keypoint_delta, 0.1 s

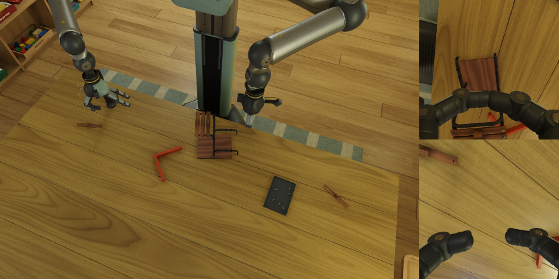R -440 972 771, 5 99 -13, 95 0 31, 30, tips 0 -25 128, 23 102 129, 0 23 131, -23 97 134. L 149 878 640, 0 100 0, -20 0 -98, 0, tips 0 7 128, 23 -81 144, 0 -4 130, -23 -80 144. Base. Camera 1143, 0 85 53, 100 0 0

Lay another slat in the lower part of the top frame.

R458508514488499504501499491t500501500i500500500m500501500r500504496 L500500500t500499499i500500500m500504497r500499500 B500500500
